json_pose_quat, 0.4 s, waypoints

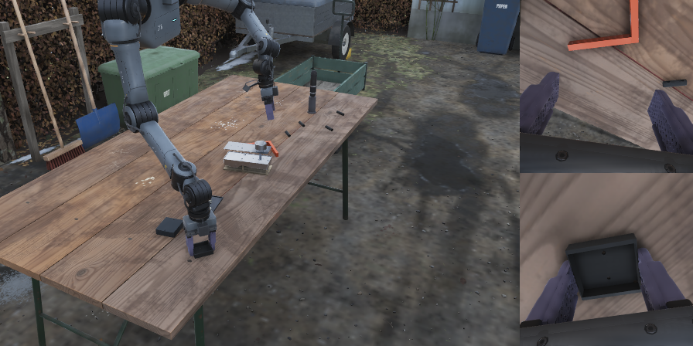R 359 -495 13, 0 0 -100, 80 60 0, 61. L 413 289 182, 18 3 -98, -18 98 0, 94. Base. Camera 830 -1661 975, -20 85 -48, 97 23 0
{"right": {"position": [0.359, -0.495, 0.013], "rotation": [0.000, -0.444, -0.896, -0.001], "gripper": 0.061}, "left": {"position": [0.413, 0.289, 0.182], "rotation": [0.089, -0.088, 0.992, 0.006], "gripper": 0.094}, "base": [0.000, 0.000, 0.000]}

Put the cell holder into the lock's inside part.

{"right": {"position": [0.358, -0.490, 0.033], "gripper": 0.051}, "left": {"position": [0.413, 0.289, 0.181]}}
